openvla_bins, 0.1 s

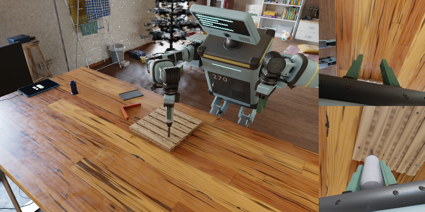R 49 40 1176, 0 85 53, 15 -52 84, 37. L 439 7 1040, -1 85 53, -63 41 -66, 41. Base. Camera 818, 1 -85 -53

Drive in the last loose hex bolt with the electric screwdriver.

128 128 128 128 128 128 63 128 128 128 128 128 128 96 128 128 128
